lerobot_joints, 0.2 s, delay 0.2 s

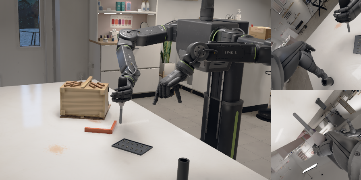R joints 86 3 -114 76 -25 -24 27, 628 178 237, 96 25 -10, -27 94 -23, 0, tips 14 43 100, 16 47 104, 4 33 101, -11 40 103, -24 40 91. L joints 93 82 -93 107 79 -54 19, 518 385 271, 0 0 -100, -98 17 0, 59, tips 13 11 103, 13 -86 105, 5 -37 62, -8 -34 55, -18 -33 49. Torso joints 747. Base. Camera 1184 1356 622, -47 -84 -26, -88 48 4
{"right_j1.pos": 85.7, "right_j2.pos": 3.1, "right_j3.pos": -114.0, "right_j4.pos": 75.6, "right_j5.pos": -25.2, "right_j6.pos": -23.8, "right_j7.pos": 26.8, "right_grip.pos": 0, "right_thumb_x.pos": 13.5, "right_thumb_y.pos": 42.8, "right_thumb_z.pos": 99.9, "right_index_x.pos": 16.3, "right_index_y.pos": 47.2, "right_index_z.pos": 103.9, "right_middle_x.pos": 4.0, "right_middle_y.pos": 33.1, "right_middle_z.pos": 100.7, "right_ring_x.pos": -10.5, "right_ring_y.pos": 40.1, "right_ring_z.pos": 102.6, "right_little_x.pos": -23.5, "right_little_y.pos": 39.7, "right_little_z.pos": 91.1, "left_j1.pos": 92.9, "left_j2.pos": 81.6, "left_j3.pos": -92.7, "left_j4.pos": 106.7, "left_j5.pos": 79.2, "left_j6.pos": -54.4, "left_j7.pos": 18.7, "left_grip.pos": 74, "left_thumb_x.pos": 12.6, "left_thumb_y.pos": 10.7, "left_thumb_z.pos": 103.2, "left_index_x.pos": 13.1, "left_index_y.pos": -85.6, "left_index_z.pos": 105.0, "left_middle_x.pos": 5.0, "left_middle_y.pos": -36.9, "left_middle_z.pos": 62.4, "left_ring_x.pos": -8.4, "left_ring_y.pos": -33.7, "left_ring_z.pos": 55.5, "left_little_x.pos": -18.2, "left_little_y.pos": -32.9, "left_little_z.pos": 49.5, "t1.pos": 747.0, "forward.pos": 0.0, "left.pos": 0.0, "turn_left.pos": 0.0}

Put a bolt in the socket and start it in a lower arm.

{"right_j1.pos": 86.0, "right_j2.pos": 2.8, "right_j3.pos": -114.3, "right_j4.pos": 75.5, "right_j5.pos": -24.5, "right_j6.pos": -23.8, "right_j7.pos": 26.7, "right_grip.pos": 0, "right_thumb_x.pos": 20.0, "right_thumb_y.pos": 54.3, "right_thumb_z.pos": 95.4, "right_index_x.pos": 16.8, "right_index_y.pos": 30.0, "right_index_z.pos": 94.9, "right_middle_x.pos": 3.7, "right_middle_y.pos": 33.1, "right_middle_z.pos": 101.1, "right_ring_x.pos": -10.5, "right_ring_y.pos": 40.0, "right_ring_z.pos": 102.6, "right_little_x.pos": -21.8, "right_little_y.pos": 38.2, "right_little_z.pos": 90.6, "left_j1.pos": 92.9, "left_j2.pos": 81.9, "left_j3.pos": -92.7, "left_j4.pos": 106.6, "left_j5.pos": 79.5, "left_j6.pos": -54.2, "left_j7.pos": 18.3, "left_grip.pos": 73, "left_thumb_x.pos": 12.7, "left_thumb_y.pos": 10.5, "left_thumb_z.pos": 103.3, "left_index_x.pos": 13.0, "left_index_y.pos": -88.9, "left_index_z.pos": 103.6, "left_middle_x.pos": 5.0, "left_middle_y.pos": -36.9, "left_middle_z.pos": 62.3, "left_ring_x.pos": -8.4, "left_ring_y.pos": -33.8, "left_ring_z.pos": 54.9, "left_little_x.pos": -18.1, "left_little_y.pos": -33.0, "left_little_z.pos": 48.8, "t1.pos": 747.2, "forward.pos": 22.7, "left.pos": -89.5, "turn_left.pos": 0.0}
